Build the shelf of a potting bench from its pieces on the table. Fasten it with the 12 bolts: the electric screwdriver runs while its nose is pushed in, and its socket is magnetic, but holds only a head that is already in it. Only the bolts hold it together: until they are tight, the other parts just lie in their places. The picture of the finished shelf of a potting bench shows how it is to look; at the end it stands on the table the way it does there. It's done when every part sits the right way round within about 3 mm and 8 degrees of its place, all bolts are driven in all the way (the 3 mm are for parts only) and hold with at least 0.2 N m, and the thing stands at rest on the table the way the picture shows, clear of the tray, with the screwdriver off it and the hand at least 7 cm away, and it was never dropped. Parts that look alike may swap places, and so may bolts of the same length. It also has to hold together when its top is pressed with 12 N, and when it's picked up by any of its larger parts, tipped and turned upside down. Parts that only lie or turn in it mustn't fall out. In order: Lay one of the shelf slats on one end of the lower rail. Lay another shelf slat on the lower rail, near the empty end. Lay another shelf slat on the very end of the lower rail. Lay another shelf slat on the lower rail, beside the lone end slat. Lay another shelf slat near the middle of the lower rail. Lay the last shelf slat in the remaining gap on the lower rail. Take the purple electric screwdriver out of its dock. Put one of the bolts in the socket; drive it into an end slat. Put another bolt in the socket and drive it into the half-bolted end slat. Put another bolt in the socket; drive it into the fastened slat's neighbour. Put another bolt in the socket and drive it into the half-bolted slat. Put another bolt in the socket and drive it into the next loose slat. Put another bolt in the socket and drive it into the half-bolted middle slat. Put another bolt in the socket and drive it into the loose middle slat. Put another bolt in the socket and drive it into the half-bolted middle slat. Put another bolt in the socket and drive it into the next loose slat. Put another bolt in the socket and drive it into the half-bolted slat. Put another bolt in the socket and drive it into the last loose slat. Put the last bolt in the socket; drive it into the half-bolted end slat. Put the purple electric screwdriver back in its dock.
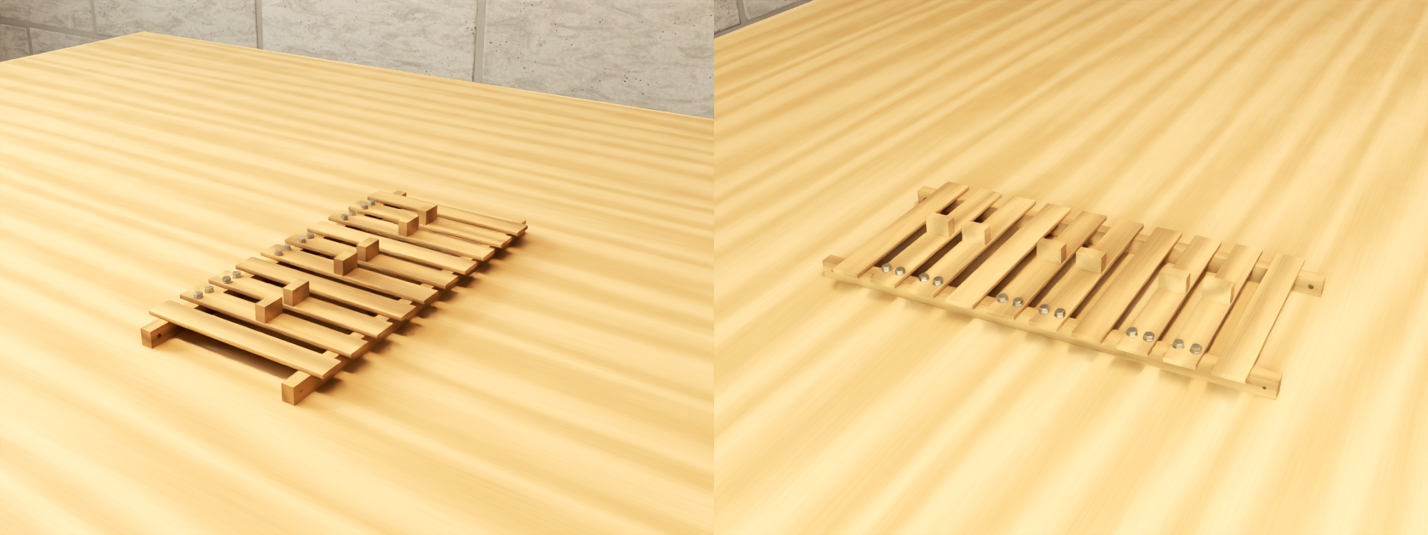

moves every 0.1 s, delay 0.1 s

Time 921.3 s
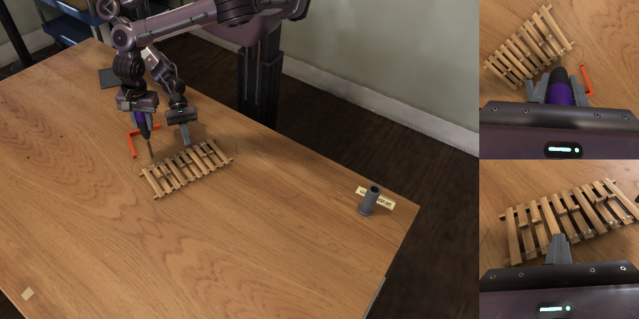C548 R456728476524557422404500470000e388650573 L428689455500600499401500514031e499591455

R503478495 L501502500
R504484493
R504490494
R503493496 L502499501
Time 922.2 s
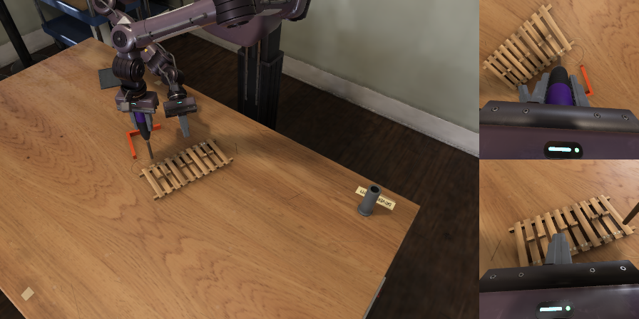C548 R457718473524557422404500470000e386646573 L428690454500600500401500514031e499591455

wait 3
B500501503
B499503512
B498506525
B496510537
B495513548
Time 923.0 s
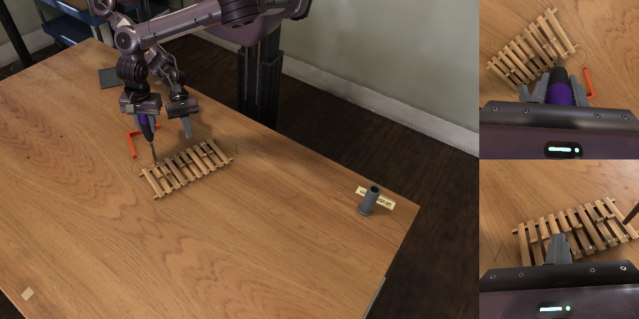C548 R461718471527557423406500467000e387646567 L433690451500600499400500510031e504591454

B494516558
B493517566
B492518571
B492519574
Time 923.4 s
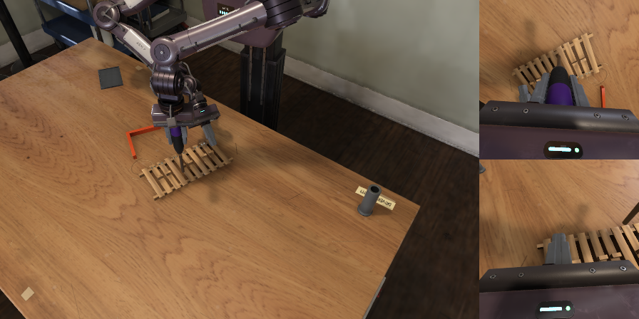C548 R484718462540557428413500451000e394646545 L460690438500600500400500493031e529591453

B492520575
B492519573
B493518568
B494516562
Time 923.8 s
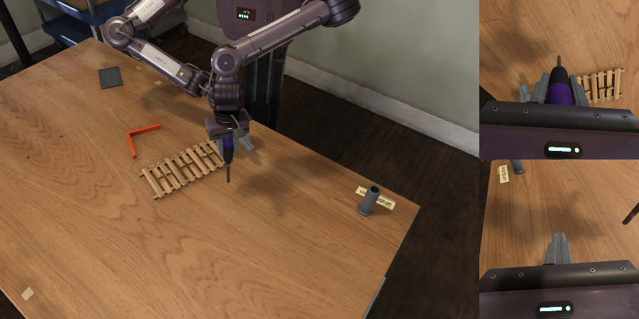C548 R516718457555557439426500433000e410646517 L498690428500600499404500470031e562591458

B495514553
B495511543
B497508531
B498505519
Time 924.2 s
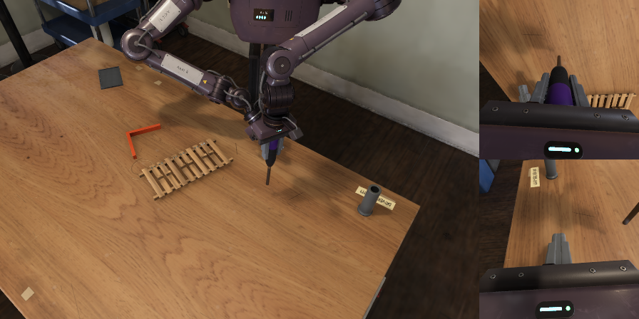C548 R540718458564557449438500421000e425646499 L527690426500600499411499455031e584591466

hold
hold
hold
hold
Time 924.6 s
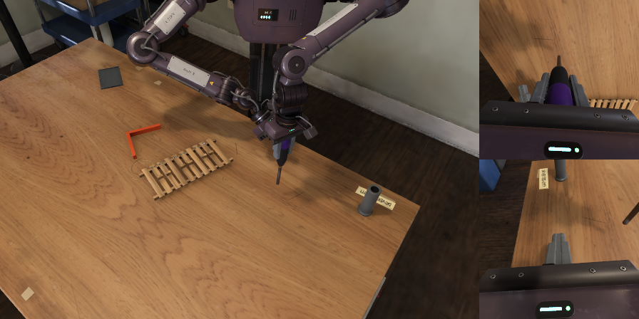C548 R544718459566557451441500419000e428646496 L532690427500600499412499452031e589591469

hold
hold
hold
hold
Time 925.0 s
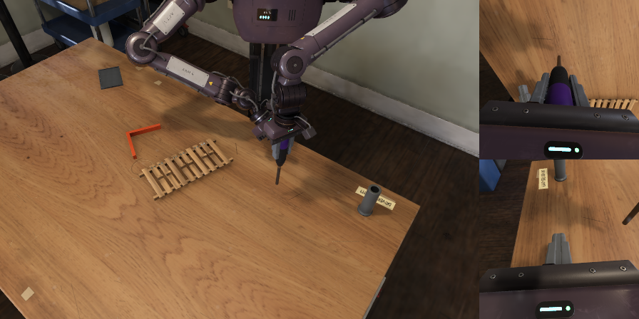C548 R544718459566557451441500419000e428646496 L532690427500600499412500452031e589591469

hold
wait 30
R499497502 L501496501
R497494503 L501492501
R491491505502501501500 L504485501
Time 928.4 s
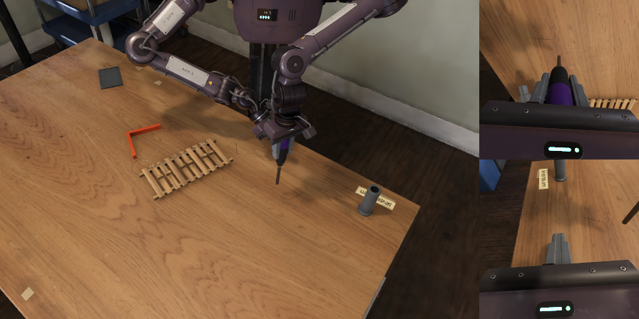C548 R544717459566557451441500419000e428646497 L532689426500600499412500452031e589591469

R483489506504502502500 L510478500500502500500
R472491506508504503500 L522475498500504500500
R461496504514507505500 L537477496500505500500
R455500502517509506500 L547481494500507500500
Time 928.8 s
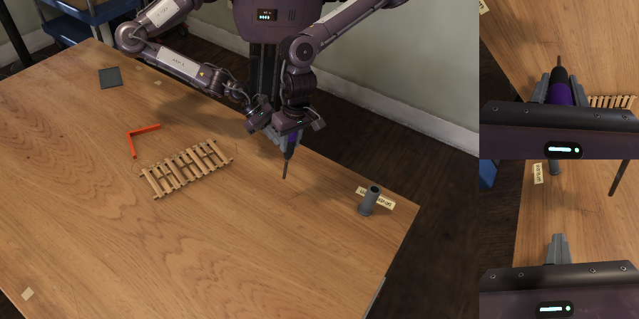C548 R533713461562564454437505423000e421640501 L539681425500600499410500456031e593586470

R454502500518510507500 L550484493500508500500
R453504499518511508500 L550487493500508500500e527489511
R452504500517512509500 L549487493500508500500
R452505500516513510500 L550488494500508500500
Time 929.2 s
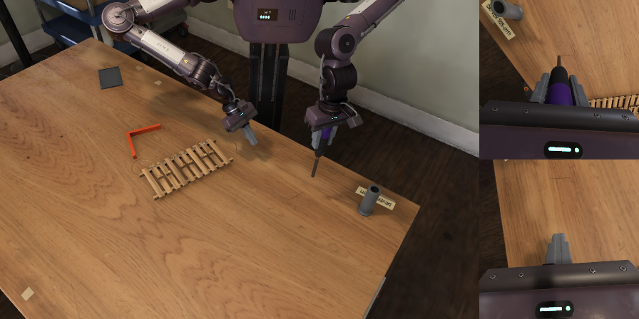C548 R513715461548580465424517437000e413630508 L560674422500600499406499467031e607581475

R452505500516513510500e496486501 L550489494500507500500e526502509
R453506501516513510500 L551490494500507500500
R453506500515514511500 L551491493500508500500
R452506499514515511500 L547492493500508500500
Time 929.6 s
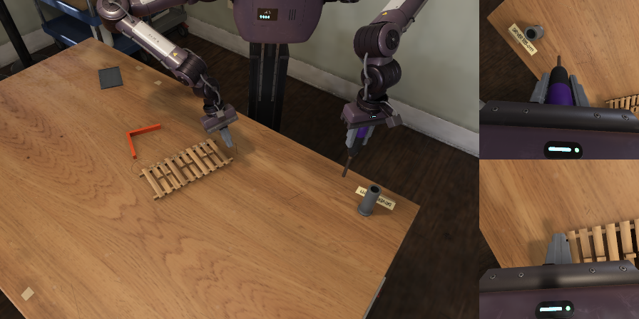C548 R492717462530593478411518457000e410624511 L582670418499600499402499478031e619580480

R452505499513515512500 L540493495500506499500
R455504500512514512500 L533495496500505499500e508505503
R460503500510512510500e504495490 L526497497499504500500
R467503499508510509500 L519501499500503500500e504506499
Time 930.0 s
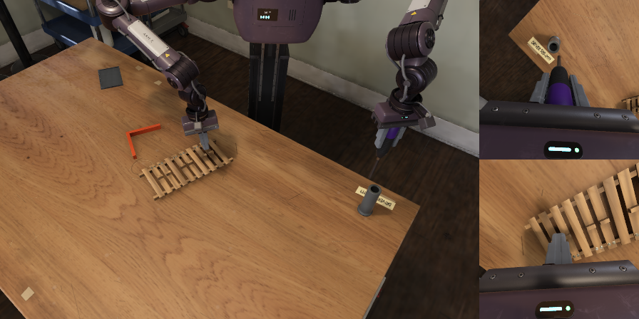C548 R472719461511599491402509481000e410622510 L599668415499600499401499487031e626580484

R474502500506508508500e505499492 L510503500
R482501501504505505500 L503503500
R488503502503503503500
R493500500501502502500
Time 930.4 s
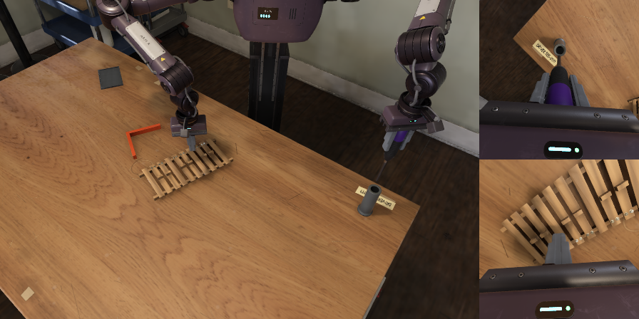C548 R462720461502600499400501491000e411621508 L603670414500600500401500489031e628581484

hold
hold
hold
hold
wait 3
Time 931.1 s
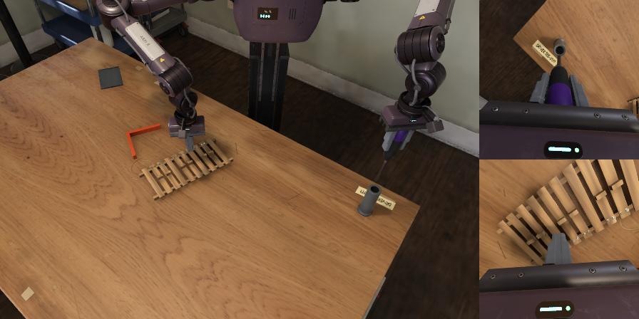C548 R461721461500600500400500493000e412621508 L603670414500600500401500489031e628581484

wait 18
L500502501
L501507500
L501515498e498514493
L501522497
L500525497
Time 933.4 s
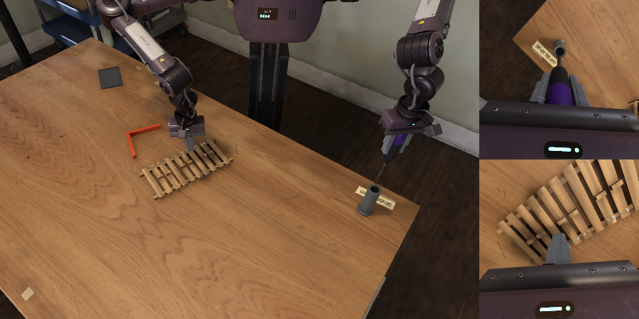C548 R461721461500600500400500493000e412621508 L603674413500600500401500489031e628584483

L500525497e499521491
Re502498496 L500526499
L501526500
L501523500e499518493
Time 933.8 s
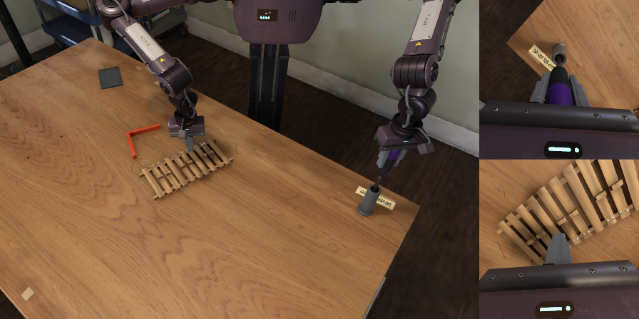C548 R461721461500600500400500493000e412621508 L603686412500600500401500489031e628592479

L501520502
L500515502e500515496
L500511501
L500507502
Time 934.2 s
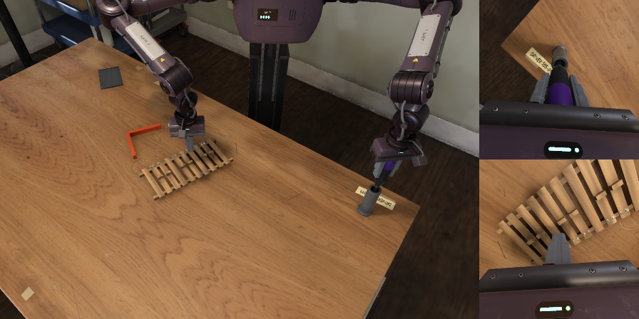C548 R461721461500600500400500493000e412620507 L603696411500600500401500489031e628599478

L500504502
L500503501
L500503501
L500504501
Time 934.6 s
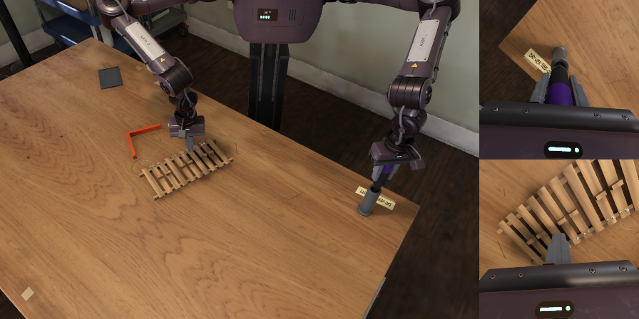C548 R461721461500600500400500493000e412621507 L603699411500600500401500489031e628601477

L500504502
L500504502
L500504501
L501503501
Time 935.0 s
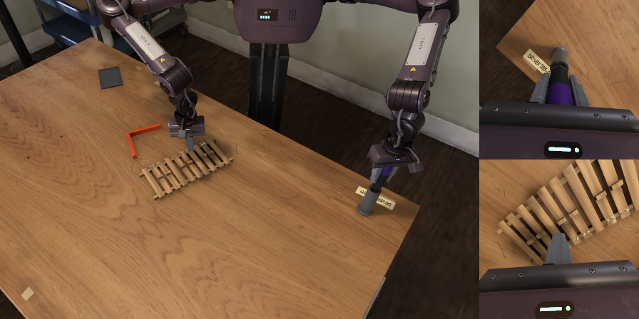C548 R461721461500600500400500493000e412621507 L603701411500600500401500489031e628602477

L501503501
L500502502
L500501502
L501500502
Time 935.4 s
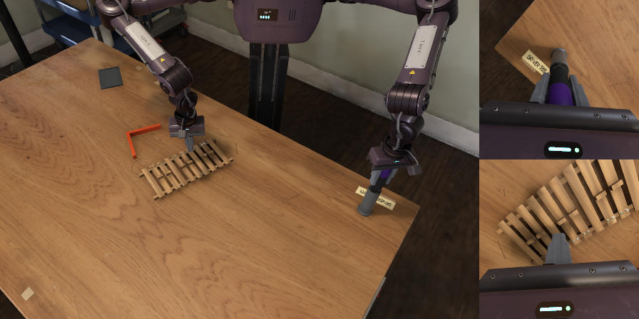C548 R461721461500600500400500493000e412621507 L603703411499600500401499489031e628603476

L501500502
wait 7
R501499501500500500530 L501500502500500500525
hold
L501501502
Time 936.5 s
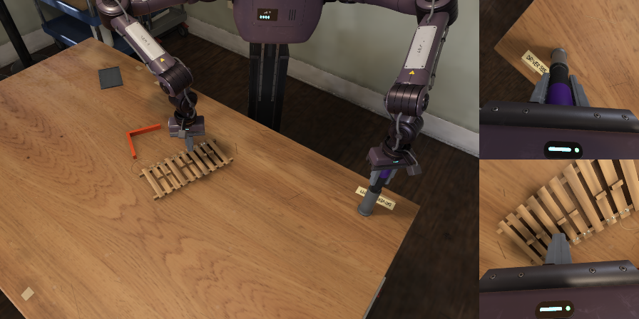C548 R461721461500600500400500493000e412621507 L603703411499600499401499489031e628603476

R500499501
hold
hold
hold
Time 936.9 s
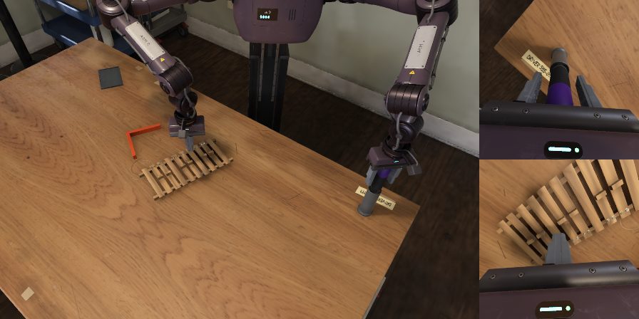C548 R461720461500600500400500492000e412621507 L603704411499600499401499489056e628603476

hold
hold
hold
hold
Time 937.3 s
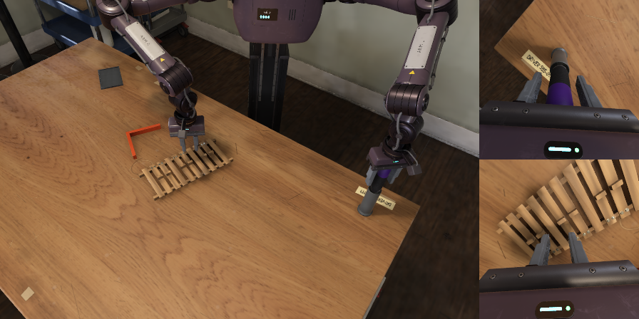C548 R461720461500600500400500493030e412621507 L603704411499600499401499489056e628603476

L501498501
L501495501
L500489501
L499482501
L500475501
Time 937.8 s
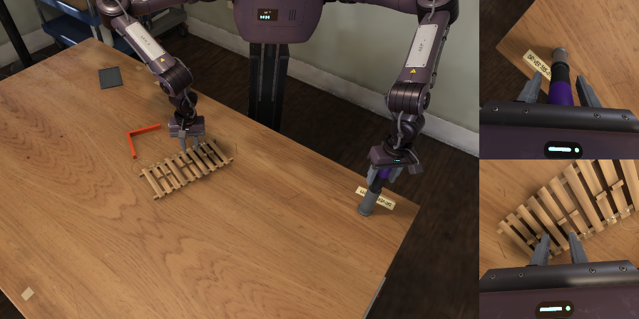C548 R461721461500600500400500492030e412621507 L604701411499600499401499489056e628602477

L500469501
L500466502
L500465501
L500468501
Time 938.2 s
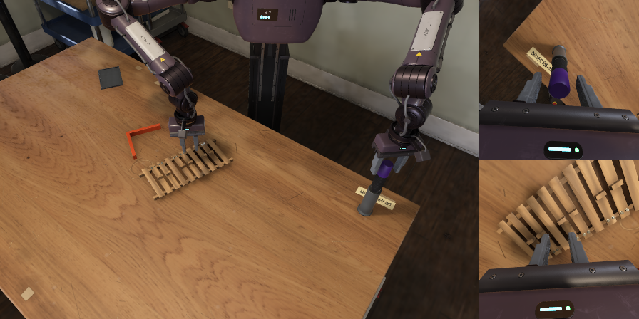C548 R461720461500600500400500493030e412621507 L603689411499600499401499489056e630596479

L499472502
L499478502
L500484501
L501490501
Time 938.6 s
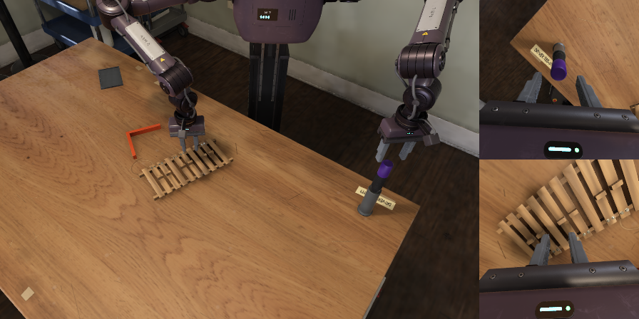C548 R461720461500600500400500493030e412621507 L603677411499600499401499489056e629591480

L501494501
hold
hold
hold
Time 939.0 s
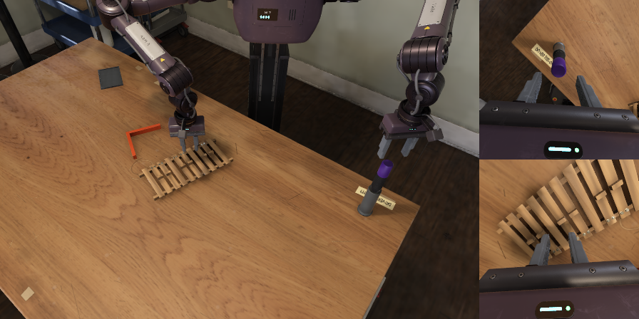C548 R461720461500600500400500493030e412621507 L603674411499600499401499489056e629590481

hold
hold
L500499502
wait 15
R500498501
R500495501
R501490501
R500485502
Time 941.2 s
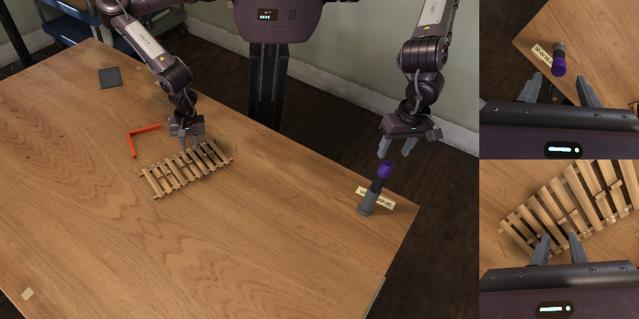C548 R461719461500600500400500493030e412620508 L603674411499600499401499489056e629590481

R500480501
R500477500
R500479501
R500483501
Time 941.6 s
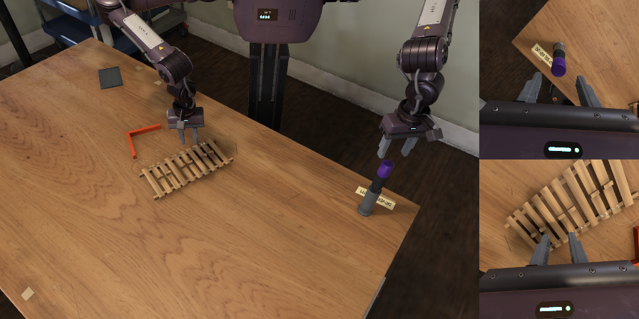C548 R461711461500600500400500493030e410618509 L603674411499600499401499489056e629590481

R500487501
R500491501
hold
R501498501
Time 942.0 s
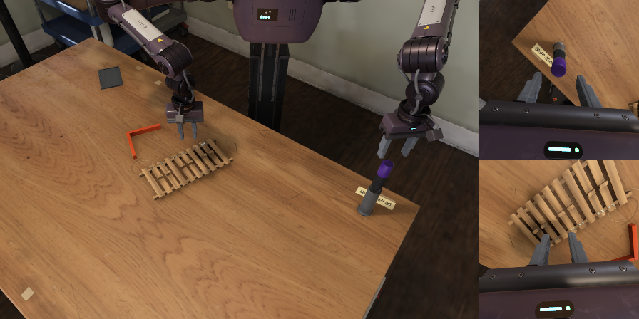C548 R460706461500600500400500493030e410616510 L603674411499600499401499489056e629590481

hold
hold
hold
hold
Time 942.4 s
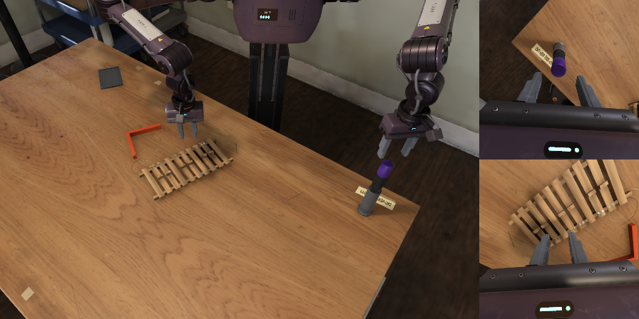C548 R461705461500600500400500493030e410616510 L603674411499600499401499489056e629590481

hold
hold
hold
hold
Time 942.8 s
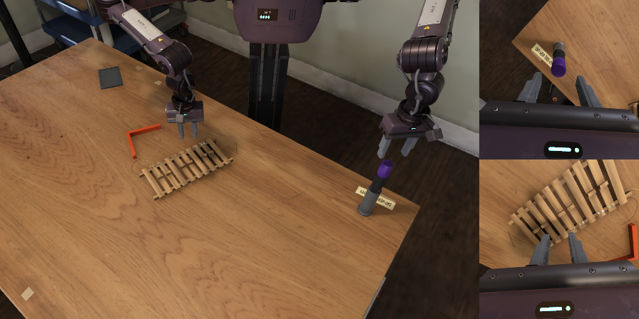C548 R461706461500600500400500493030e410616510 L603674411499600499401499489056e629590481

done
